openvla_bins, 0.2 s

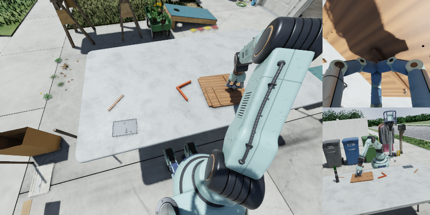R 523 -152 775, 36 43 83, -51 -65 56, 0, tips 0 -7 132, 8 4 132, -6 4 132. Base. Head -14 62. Camera 650, 0 -47 -88

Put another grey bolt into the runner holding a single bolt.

128 128 129 128 128 128 0 128 128 128 128 128 128 128 128 128 128 128 128 128 128
